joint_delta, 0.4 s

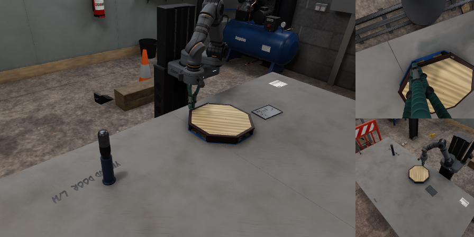R joints -19 87 25 112 -13 51 75, 338 -259 60, 0 1 -100, -41 91 1, 6. Torso joints 636. Base. Camera 1182 -1118 715, -63 58 -52, 66 75 4

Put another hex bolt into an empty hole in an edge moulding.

R496503504503502487507499
